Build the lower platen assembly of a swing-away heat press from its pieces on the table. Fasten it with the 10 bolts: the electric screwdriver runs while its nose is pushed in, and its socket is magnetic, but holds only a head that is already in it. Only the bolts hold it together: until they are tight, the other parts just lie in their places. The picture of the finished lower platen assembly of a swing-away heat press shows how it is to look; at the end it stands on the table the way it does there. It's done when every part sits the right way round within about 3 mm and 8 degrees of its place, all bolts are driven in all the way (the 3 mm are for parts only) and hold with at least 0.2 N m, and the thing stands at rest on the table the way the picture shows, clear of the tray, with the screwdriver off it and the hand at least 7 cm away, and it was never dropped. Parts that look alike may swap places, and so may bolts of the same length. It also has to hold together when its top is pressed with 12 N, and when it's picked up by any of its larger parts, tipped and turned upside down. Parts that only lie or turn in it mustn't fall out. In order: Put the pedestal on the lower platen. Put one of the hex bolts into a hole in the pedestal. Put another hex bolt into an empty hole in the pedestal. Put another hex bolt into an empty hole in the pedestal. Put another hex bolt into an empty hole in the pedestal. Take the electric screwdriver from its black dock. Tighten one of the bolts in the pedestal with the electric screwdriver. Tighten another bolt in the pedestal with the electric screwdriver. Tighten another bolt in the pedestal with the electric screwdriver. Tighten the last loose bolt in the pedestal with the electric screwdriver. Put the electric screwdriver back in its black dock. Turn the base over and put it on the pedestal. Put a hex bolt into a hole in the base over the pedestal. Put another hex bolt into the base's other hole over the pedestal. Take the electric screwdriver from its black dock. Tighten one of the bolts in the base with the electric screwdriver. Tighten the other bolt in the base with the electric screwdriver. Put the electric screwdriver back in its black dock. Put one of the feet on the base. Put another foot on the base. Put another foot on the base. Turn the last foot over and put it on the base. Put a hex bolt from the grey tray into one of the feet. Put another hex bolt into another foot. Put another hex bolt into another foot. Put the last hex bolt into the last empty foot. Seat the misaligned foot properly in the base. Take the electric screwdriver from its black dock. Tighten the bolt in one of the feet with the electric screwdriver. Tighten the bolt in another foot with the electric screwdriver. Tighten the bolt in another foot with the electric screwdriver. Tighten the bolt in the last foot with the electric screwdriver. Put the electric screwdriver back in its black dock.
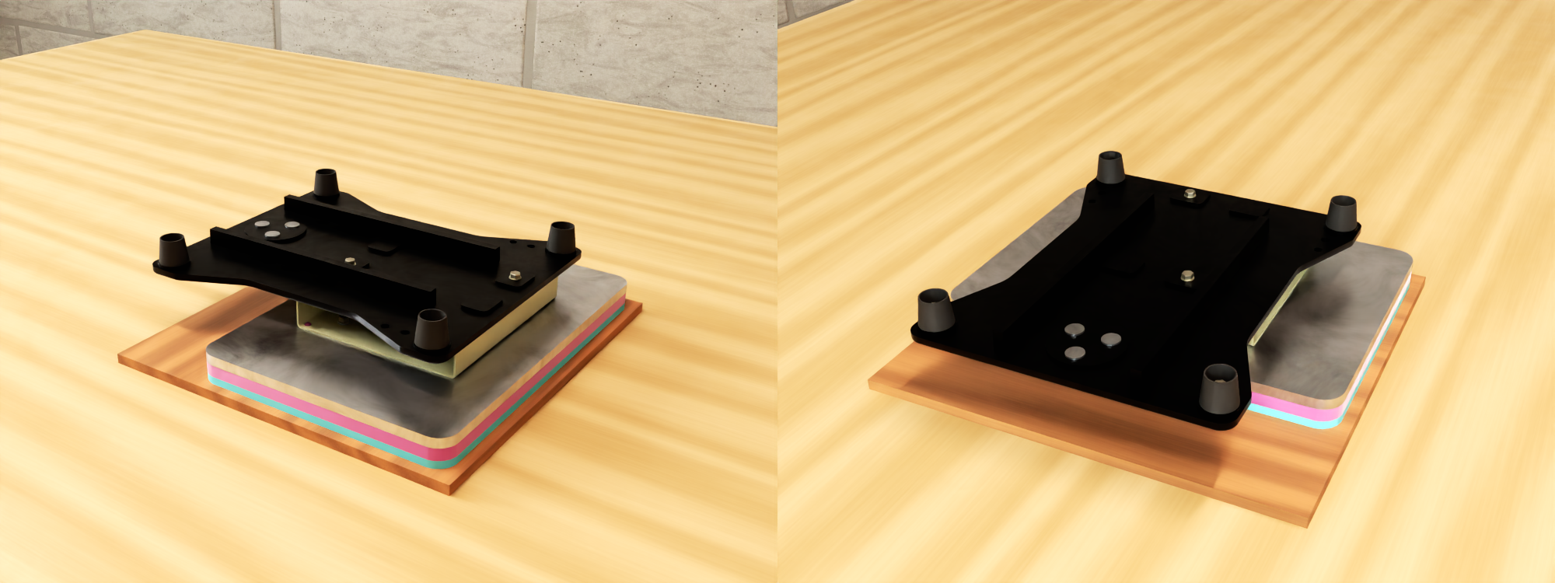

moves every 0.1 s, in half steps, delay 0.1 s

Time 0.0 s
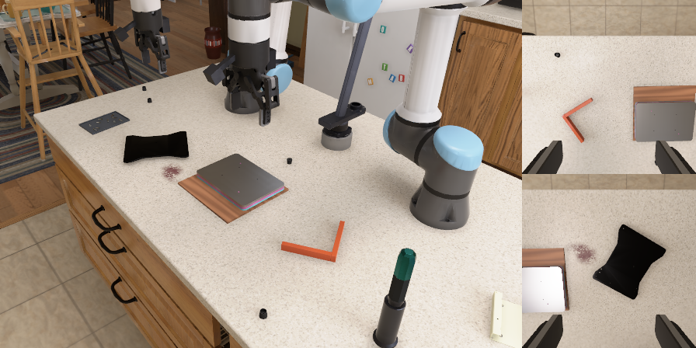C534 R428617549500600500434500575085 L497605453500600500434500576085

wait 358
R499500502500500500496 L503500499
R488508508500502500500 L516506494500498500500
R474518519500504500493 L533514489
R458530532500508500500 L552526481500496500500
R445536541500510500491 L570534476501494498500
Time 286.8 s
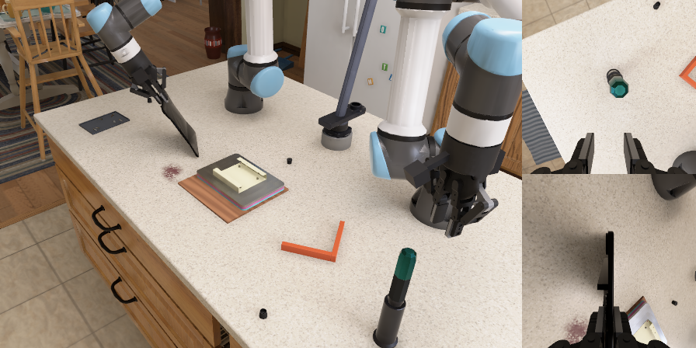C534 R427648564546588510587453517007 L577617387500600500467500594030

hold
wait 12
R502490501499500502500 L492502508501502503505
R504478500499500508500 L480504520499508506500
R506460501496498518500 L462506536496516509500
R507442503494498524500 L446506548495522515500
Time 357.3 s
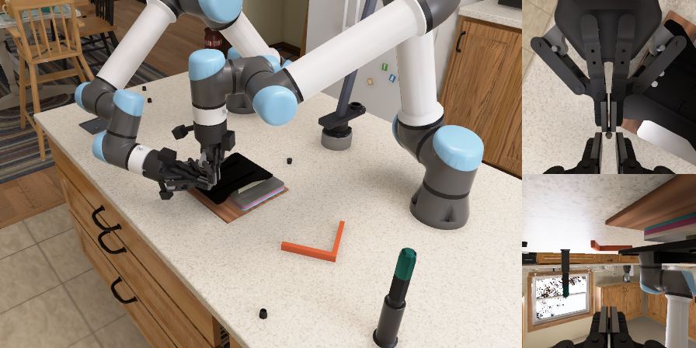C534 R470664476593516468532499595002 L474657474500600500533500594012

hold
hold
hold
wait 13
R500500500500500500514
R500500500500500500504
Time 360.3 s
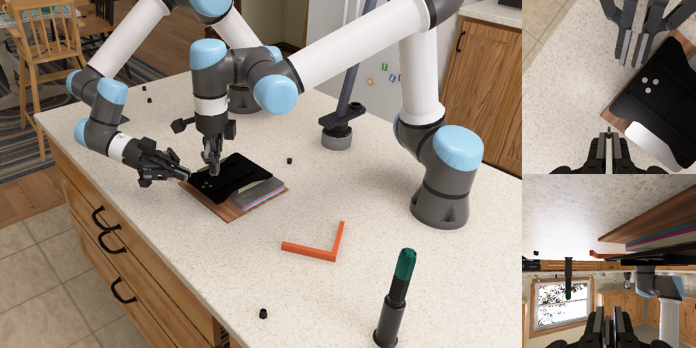C534 R452664489591524467534500594010 L475653477500600500512500599005

R440506583510502526500 L505506519500464500500
R439506585510502526500 L505504519502464501500
R440506587508504526500 L505502518502464501500
R437506588509504524500 L504502517500464500500
R437508588511502525500 L504504517500464500500
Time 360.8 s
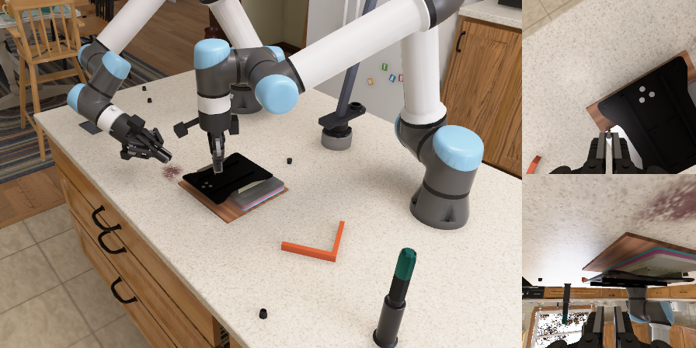C534 R436666512582546466538500593010 L476654482500600501477499597005

R435506587513502525500 L503506519500464500500
R437506588512502527500 L503506519500464500500
R438508586511502525500 L504506517500464500500
R439508585511504525500 L504504517500464500500
R436508586511504525500 L503504519500464500500
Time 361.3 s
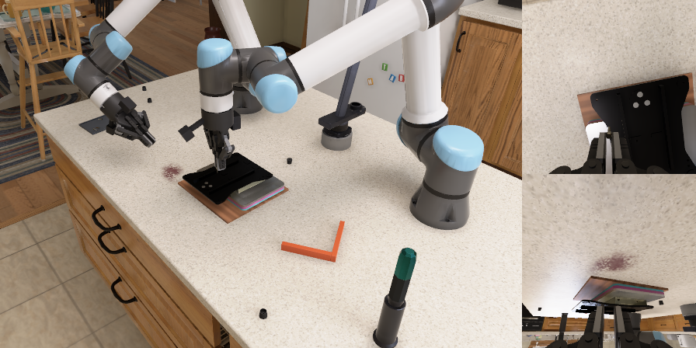C534 R419668536569566469541500591010 L477656487500600501446499584005

R436506586511502525500 L505504519500464500500
R433506588513502525500 L505504519500462500500
R434506587513504525500 L505504519500462500500
R434506587514504524500 L505506519500464500500
R433506588514504524500 L503506519500464500500
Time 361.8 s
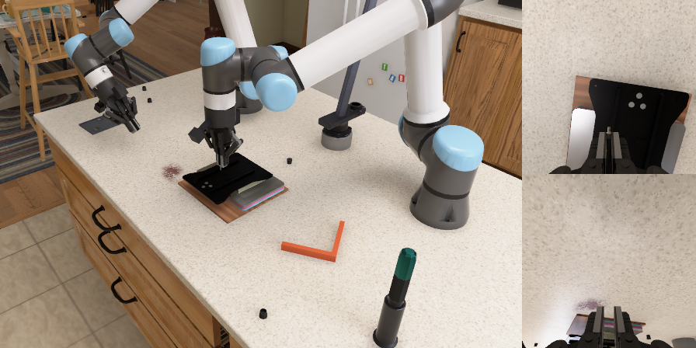C534 R402670560551582474545500589010 L479657492500600500420500560005

R434506585513502525500 L503504519500464500500
R436504586513502525500 L503506519500464500500
R436504590514504524500 L503506519502464501500
R436506590514504524500 L504506517502464501500
R436508590514504524500 L505504519500464500500
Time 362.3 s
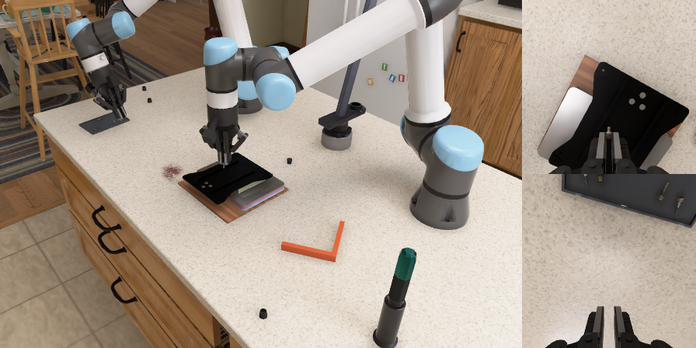C534 R385671584532593482548500588010 L480658497500600501404500529005

R439510585516504524503 L505506519500464500500
R440514576516504524503 L504506517500464500500
R456524555516504524500 L504506517500464500500
R476536531514504524496 L505506518500464500500
R489536510511504520500 L505506518500464500500
